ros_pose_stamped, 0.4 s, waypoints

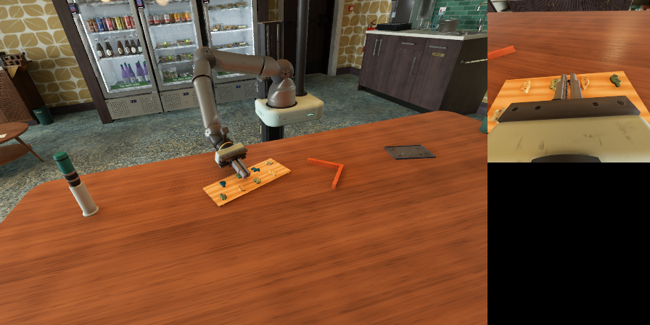R 535 -317 45, 87 33 -37, 36 -93 0, 6. Base. Camera 1220 -443 522, -84 15 -53, 22 97 -8
pose: {position: {x: 0.5350, y: -0.3170, z: 0.0453}, orientation: {x: -0.814, y: -0.152, z: -0.552, w: 0.101}}
gripper: {position: 0.0061}
base: {forward: 0.0000, left: 0.0000, turn_left: 0.000}

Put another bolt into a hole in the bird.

pose: {position: {x: 0.5451, y: -0.3242, z: 0.0448}, orientation: {x: -0.815, y: -0.153, z: -0.550, w: 0.101}}
gripper: {position: 0.0035}
base: {forward: -0.0002, left: 0.0002, turn_left: 0.000}
